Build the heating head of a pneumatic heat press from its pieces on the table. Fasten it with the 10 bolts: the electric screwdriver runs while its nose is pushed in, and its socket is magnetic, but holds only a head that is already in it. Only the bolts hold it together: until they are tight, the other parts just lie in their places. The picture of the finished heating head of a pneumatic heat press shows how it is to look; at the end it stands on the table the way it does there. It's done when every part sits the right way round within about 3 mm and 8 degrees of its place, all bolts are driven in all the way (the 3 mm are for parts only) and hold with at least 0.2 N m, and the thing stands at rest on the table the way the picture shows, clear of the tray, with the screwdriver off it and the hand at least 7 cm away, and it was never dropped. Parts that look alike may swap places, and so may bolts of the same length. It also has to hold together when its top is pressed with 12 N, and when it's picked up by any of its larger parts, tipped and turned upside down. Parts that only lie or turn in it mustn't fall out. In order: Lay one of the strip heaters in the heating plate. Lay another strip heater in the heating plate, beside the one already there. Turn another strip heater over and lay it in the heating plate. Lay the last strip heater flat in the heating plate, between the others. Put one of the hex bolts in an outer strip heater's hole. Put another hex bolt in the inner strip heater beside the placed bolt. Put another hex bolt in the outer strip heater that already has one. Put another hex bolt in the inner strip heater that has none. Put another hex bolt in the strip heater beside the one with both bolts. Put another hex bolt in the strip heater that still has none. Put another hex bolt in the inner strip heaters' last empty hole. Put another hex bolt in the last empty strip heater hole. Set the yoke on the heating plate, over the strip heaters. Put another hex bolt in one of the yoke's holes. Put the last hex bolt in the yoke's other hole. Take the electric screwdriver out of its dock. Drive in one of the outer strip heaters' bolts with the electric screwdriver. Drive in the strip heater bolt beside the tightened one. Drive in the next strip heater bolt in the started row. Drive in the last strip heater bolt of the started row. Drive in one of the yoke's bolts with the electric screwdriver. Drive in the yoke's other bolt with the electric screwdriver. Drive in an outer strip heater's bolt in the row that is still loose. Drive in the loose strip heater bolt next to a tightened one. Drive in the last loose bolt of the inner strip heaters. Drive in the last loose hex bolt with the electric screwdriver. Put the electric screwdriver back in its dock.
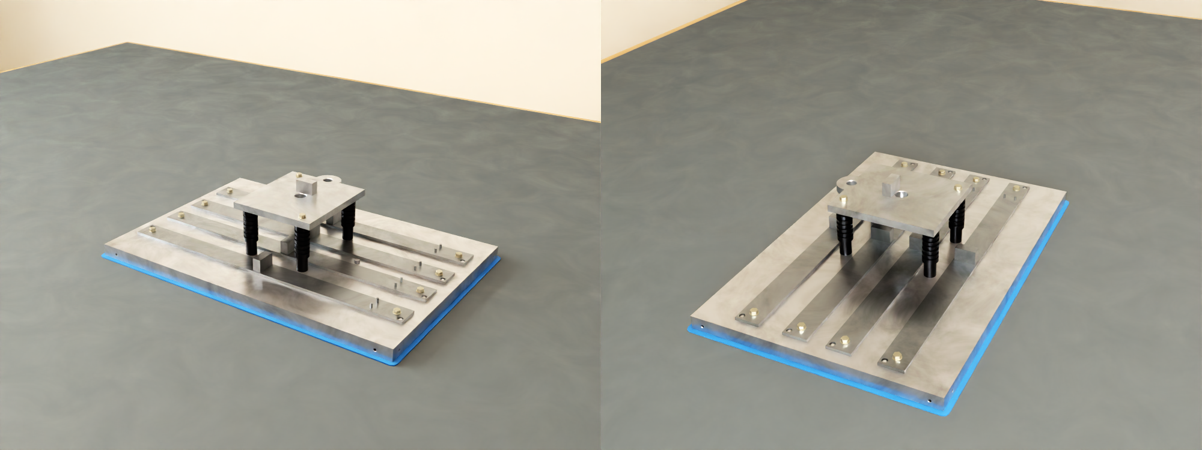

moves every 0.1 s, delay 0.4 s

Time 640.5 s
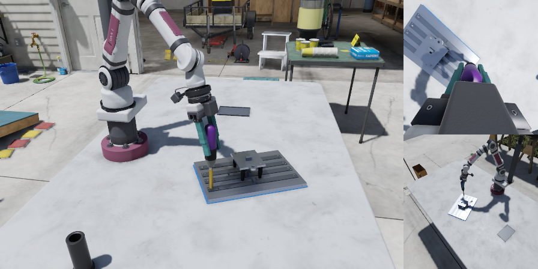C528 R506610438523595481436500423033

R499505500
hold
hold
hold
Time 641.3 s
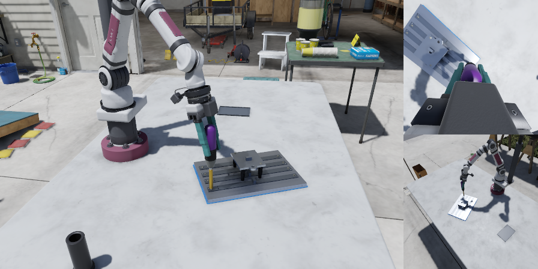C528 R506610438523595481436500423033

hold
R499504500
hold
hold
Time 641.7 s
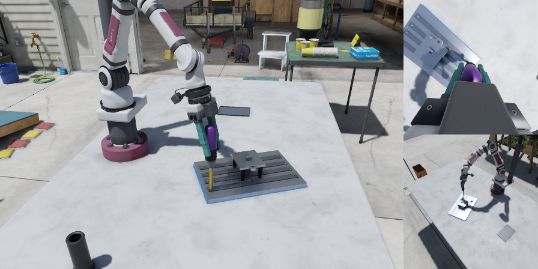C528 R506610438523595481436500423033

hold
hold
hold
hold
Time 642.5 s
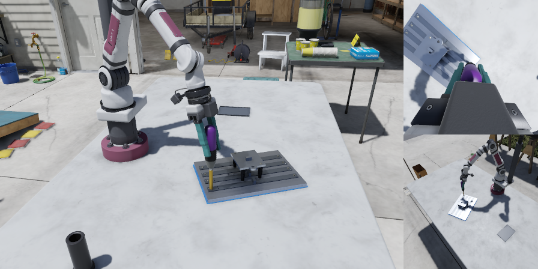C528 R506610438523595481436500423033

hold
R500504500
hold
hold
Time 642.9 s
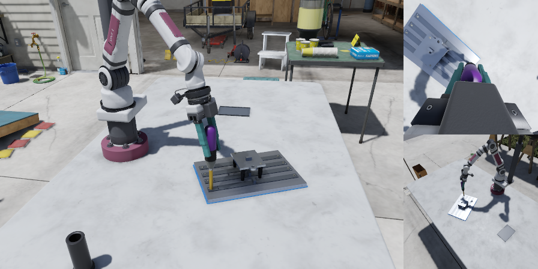C528 R506611438523595481436500423033

R499504500
R499504500500501500500
hold
hold
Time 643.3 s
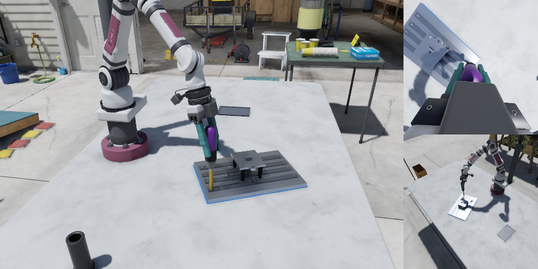C528 R506611438523595481436500423033

hold
hold
hold
hold
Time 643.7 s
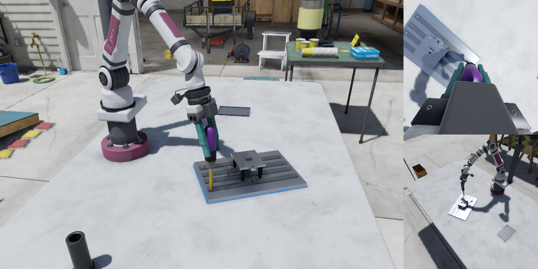C528 R506611438523595480435500424033

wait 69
R500502500
R500499500
R498493497
R495488491500503500500
R490482480499506501500
R485479470499508501500
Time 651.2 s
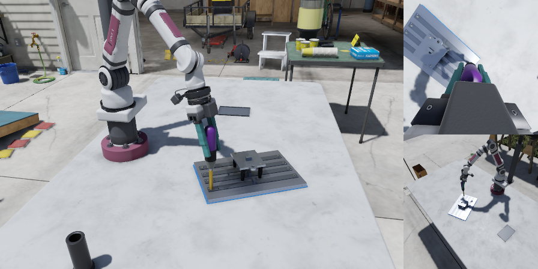C528 R506610438523595480435500424033

R479481463500510500500
R474484457500513500500
R470485454499514500500
R467485455499514500500
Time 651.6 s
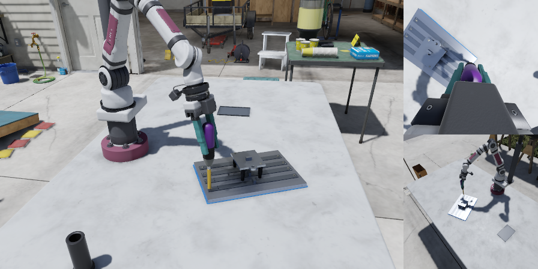C528 R504606434522595480432500427033

R463485456499514501500
R460486458499514501500
R459486459499513501500
R458486461499513500500
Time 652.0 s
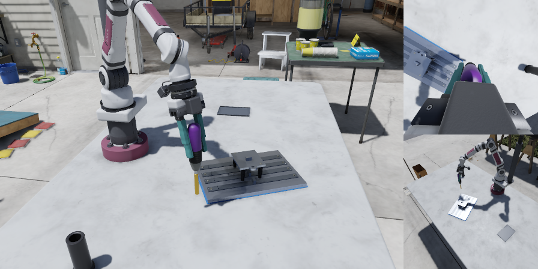C528 R494599417518596477421501439033

R456485464499513500500
R454485468499513501500
R453485471499513501500
R452486472499513501500
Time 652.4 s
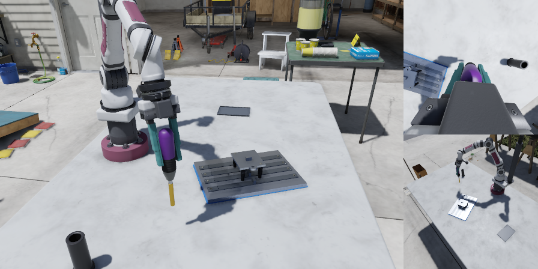C528 R477593399513596474411500455033

R450486474499513501500
R450487476499512500500
R453490479499511500500
R459495483499510501500
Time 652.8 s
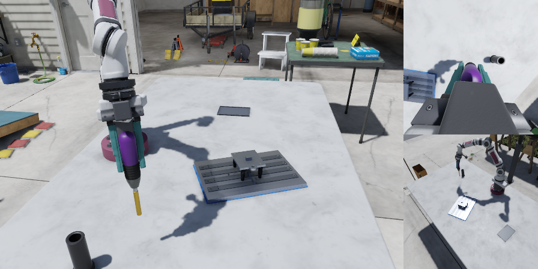C528 R459588386509596472404500472033

R469500489499507501500
R480505494500504501500
R489507497500502500500
R495506498500501500500
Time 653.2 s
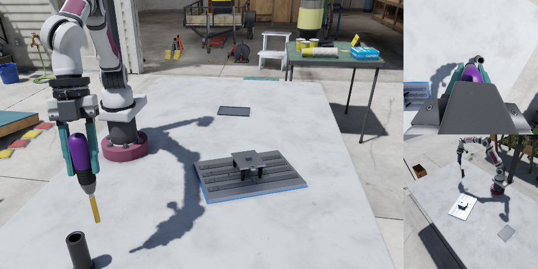C528 R438583376504596471401501489033

R498504499
hold
hold
hold
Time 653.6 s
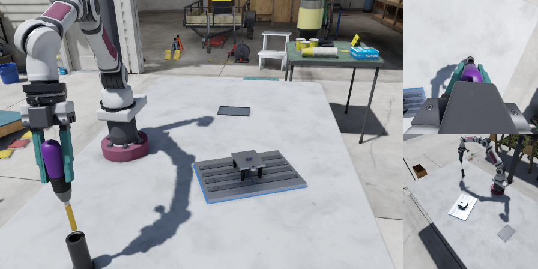C528 R429585372501595470400500496033

hold
hold
hold
hold
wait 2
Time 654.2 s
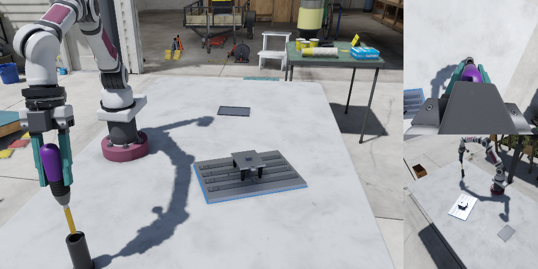C528 R428586372501595470400500496033

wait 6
R500501500
R500503500
R499507501
R499509501
R499510501
R500510500
R500510500
R500510500
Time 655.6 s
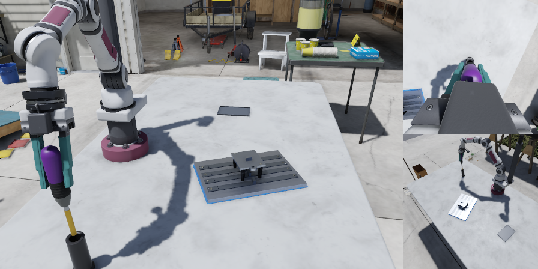C528 R428588372501595470400500496033

R500510501
R500510501
R500513501
R500516500
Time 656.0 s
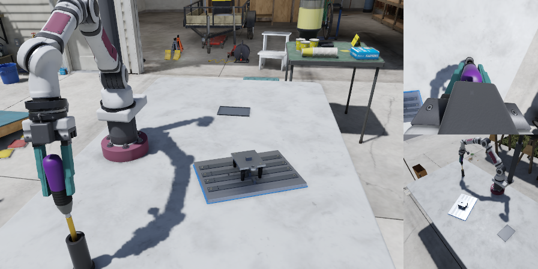C528 R428592372501595470400500496033

R500518500
R501519500
R500519500
R499518500
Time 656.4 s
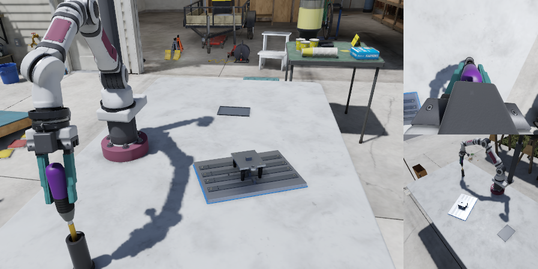C528 R428597372501595470400500496033

R499515501
R500512501
R500508501
R500505501
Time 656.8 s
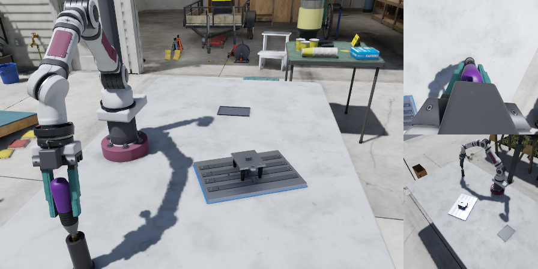C528 R428605372501595470400500496033

R499504501
R499503501
hold
hold
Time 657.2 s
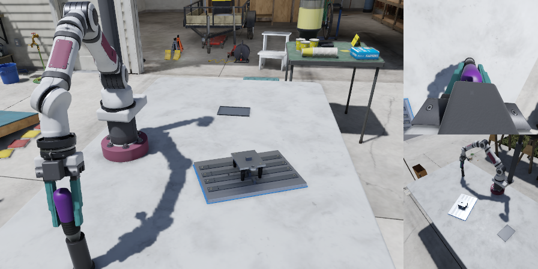C528 R428612372501595470400500496033

hold
hold
hold
R499503501500500501525
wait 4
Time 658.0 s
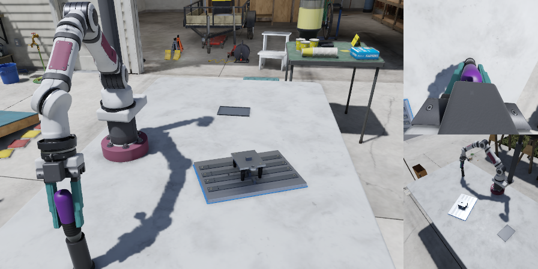C528 R428612372502595470400500496033

hold
hold
hold
hold
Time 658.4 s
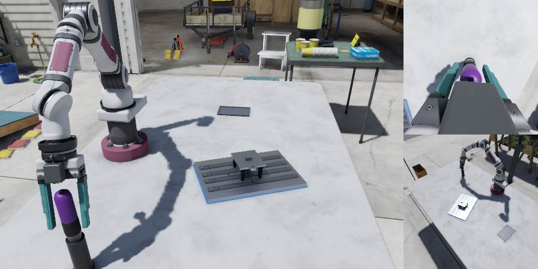C528 R428613372501595470400500496058

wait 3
R500499500500500500503
R500495500
R500489500500500500512
R500481500
R500474499500500500508
R501469499
R501465500
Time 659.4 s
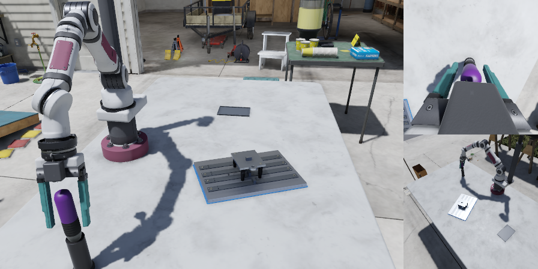C528 R428611372501595470400500496068

R500463500
R500463499
R500467499
R500473499
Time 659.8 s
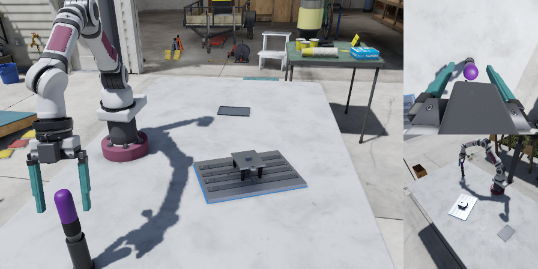C528 R428602372501595469400500496078

R499481499
R499489499
R500495500
R500499500
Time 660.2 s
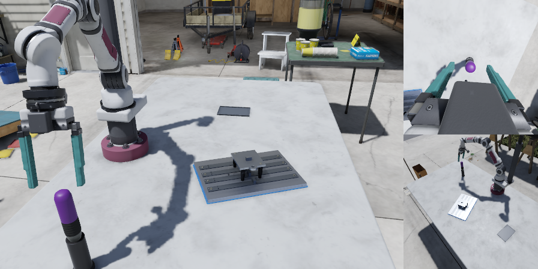C528 R428587372501595469400500496078

hold
hold
hold
hold
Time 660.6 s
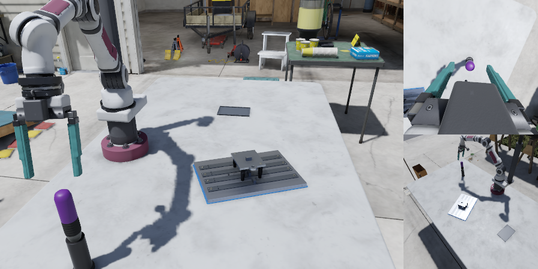C528 R428581372501595470400500496078

hold
hold
hold
hold
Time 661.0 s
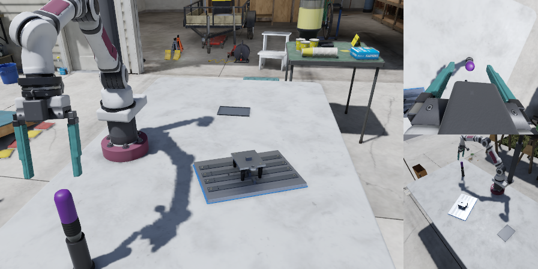C528 R428581372501595470400500496078

hold
hold
hold
hold
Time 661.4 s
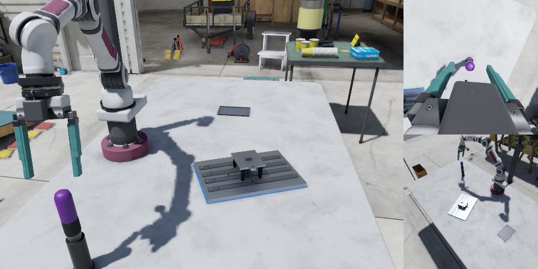C528 R428581372501595470400500496078

done
